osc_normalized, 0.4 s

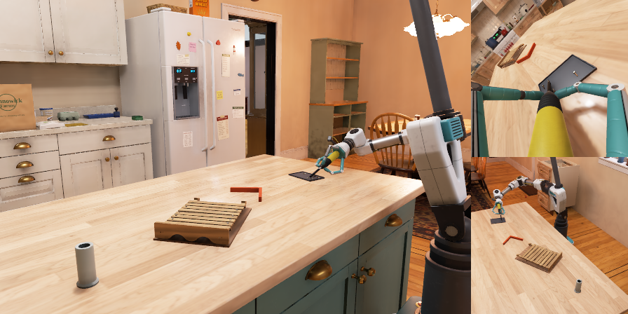R 635 -214 36, 21 86 -46, 20 -50 -84, 20, tips 0 -17 166, 16 8 166, -13 6 165. Base. Camera -243 1280 446, 68 -71 -20, -72 -69 -1

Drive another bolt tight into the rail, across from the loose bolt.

[-0.001, 0.001, -0.036, 0.000, 0.000, 0.000, 0.94, 0.000, 0.000, 0.000, 0.000, 0.000, 0.000, 0.000, 0.000, 0.000, 0.000, 0.000, 0.000]
